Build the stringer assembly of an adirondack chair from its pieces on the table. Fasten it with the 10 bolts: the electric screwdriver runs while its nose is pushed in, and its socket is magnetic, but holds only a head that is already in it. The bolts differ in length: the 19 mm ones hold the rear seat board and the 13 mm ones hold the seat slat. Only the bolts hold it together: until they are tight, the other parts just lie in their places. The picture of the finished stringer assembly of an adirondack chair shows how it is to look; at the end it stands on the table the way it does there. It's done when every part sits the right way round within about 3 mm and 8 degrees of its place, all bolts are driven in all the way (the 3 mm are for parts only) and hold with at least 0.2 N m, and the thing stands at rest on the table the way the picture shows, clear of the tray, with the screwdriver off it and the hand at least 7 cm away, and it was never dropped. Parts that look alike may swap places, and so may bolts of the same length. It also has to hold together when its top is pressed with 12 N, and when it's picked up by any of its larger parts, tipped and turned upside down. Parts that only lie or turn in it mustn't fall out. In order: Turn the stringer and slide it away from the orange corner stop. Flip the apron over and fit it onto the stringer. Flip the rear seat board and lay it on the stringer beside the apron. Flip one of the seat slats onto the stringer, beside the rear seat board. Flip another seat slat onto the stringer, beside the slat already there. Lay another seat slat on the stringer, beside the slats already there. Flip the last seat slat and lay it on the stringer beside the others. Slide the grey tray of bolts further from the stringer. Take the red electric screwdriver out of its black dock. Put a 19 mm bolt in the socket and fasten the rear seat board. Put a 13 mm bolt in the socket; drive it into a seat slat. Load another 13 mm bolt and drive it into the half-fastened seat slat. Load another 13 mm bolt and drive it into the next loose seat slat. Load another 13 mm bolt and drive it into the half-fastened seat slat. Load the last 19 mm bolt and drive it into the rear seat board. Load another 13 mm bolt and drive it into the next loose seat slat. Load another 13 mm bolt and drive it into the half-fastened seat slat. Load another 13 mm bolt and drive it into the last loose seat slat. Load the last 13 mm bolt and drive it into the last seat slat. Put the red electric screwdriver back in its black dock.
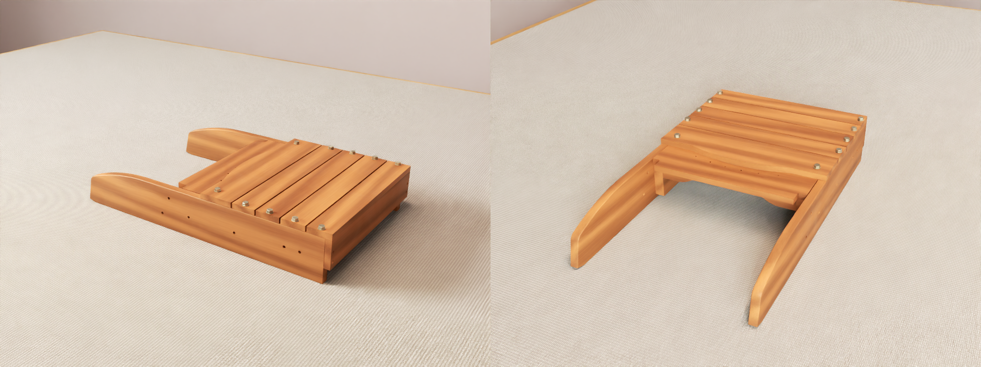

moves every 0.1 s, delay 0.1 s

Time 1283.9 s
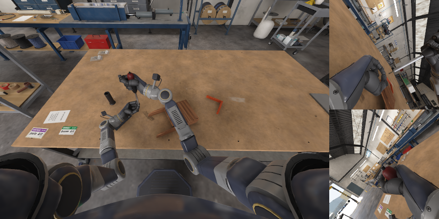C555 R444588347403495476476494597000t535565602i520538568m506537568r491532564l479530562e535625271 L461640351598480501501500400000t517458606i519448607m507456565r490458558l478460553e446631258 E500555

hold
hold
Rr498509489
hold
Rm500506487
hold
Rr499509489
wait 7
Ri501508487r500509489
Rm499506487
hold
hold
hold
hold
hold
Rm500506488r499509489
R501498498 L500499499
R501496498 L498499499
R502495499 L495499499
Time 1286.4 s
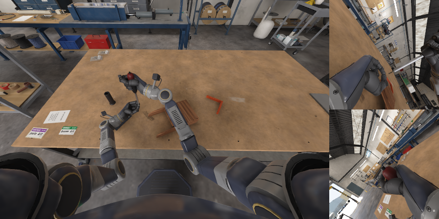C555 R444588347403495476477494597000t535565602i520538568m505537568r491532564l479530562e535625271 L461640351598480501501500400000t517458606i519448607m507456566r490458558l478460553e446631258 E500555

R505495500t498507495m501506487 L491499499
R510496502 L489499499
R519499506 L488500499500501502500
R527502508t498507496 L490500500500501506500r500500501
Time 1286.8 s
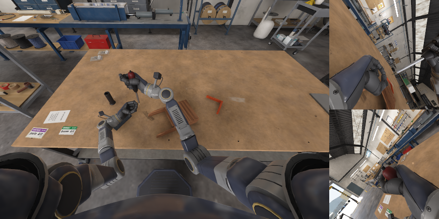C555 R446587348403495476477494597000t535565602i520538568m506537568r491532564l479530562e535625272 L457640351598480501501500400000t517458606i519448607m507456566r490458558l478460553e444631260 E500555

R535505510 L495498501501501512500
R540507512 L501498501501501519500i500501500m500500501
R541508513 L506499502501502526500t500500499i500499500m499500502r500500502l500500502
R541509512500499499500 L510499503501503531500t500504500i499496500r500502504l501502503
